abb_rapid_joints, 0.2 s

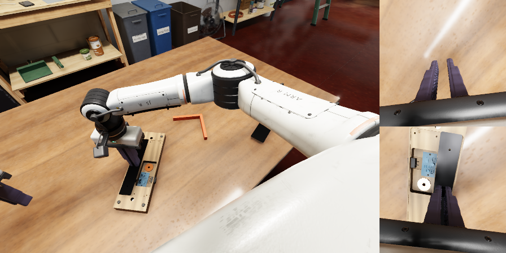R joints 77 6 -93 72 -100 85 -78, 472 -1 45, -4 -5 -100, 56 82 -6, 7. L joints 83 55 -93 98 -95 82 8, 475 296 96, 1 -1 -100, -56 -83 0, 19. Torso joints 360. Base. Head -28 50. Camera 138 -37 564, 56 -31 -77, -48 -88 0
T_ROB_R: MoveAbsJ [76.7,6.2,-93.5,72.5,-100.2,84.9,-78.1], vmax, fine, tool0;
T_ROB_R: g_MoveTo 6.8;
T_ROB_L: MoveAbsJ [82.8,55.2,-93.0,97.5,-95.3,81.5,8.5], vmax, fine, tool0;
T_ROB_L: g_MoveTo 19.0;
Set_torso [359.5];
Set_base [0.0,0.0,0.0];
Set_head [-28.4,50.1];

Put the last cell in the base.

T_ROB_R: MoveAbsJ [76.6,6.4,-93.5,72.3,-100.2,84.8,-78.4], vmax, fine, tool0;
T_ROB_R: g_MoveTo 0.0;
Set_base [-0.1,0.0,0.0];
